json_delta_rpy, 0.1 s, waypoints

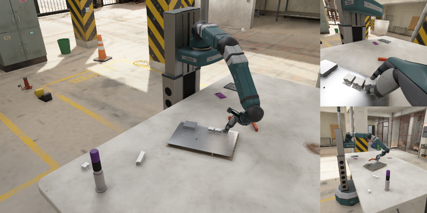R 445 -265 53, -49 -24 -84, -39 92 -4, 6, tips 16 31 124, 16 61 125, 6 45 65. Base. Camera 1064 -1277 815, -65 59 -48, 69 72 -4

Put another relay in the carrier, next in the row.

{"arm": {"position": {"x": -0.6, "y": -0.7, "z": -2.1}, "rotation": {"roll": -0.1, "pitch": -0.3, "yaw": 0.2}, "grip": 0.00, "thumb": {"thumb_x": 0.5, "thumb_y": 5.3, "thumb_z": -1.9}, "index": {"index_x": -0.2, "index_y": -5.4, "index_z": -1.2}, "middle": {"middle_x": 0.0, "middle_y": 0.1, "middle_z": 0.0}}, "base": {"forward": 0.3, "left": 0.0, "turn_left": 0.0}}
